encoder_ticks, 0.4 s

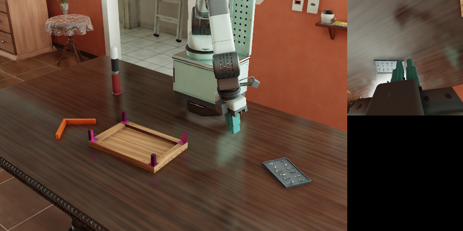R joints -39 48 7 87 6 51 55, 362 361 175, -19 5 -98, -27 -96 0, 10. Camera 1365 983 815, -67 -58 -46, -65 76 0
1607,2600,2124,3033,2121,2634,2675,10

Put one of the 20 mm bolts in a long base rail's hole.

1448,2607,2070,3030,2117,2571,2874,9
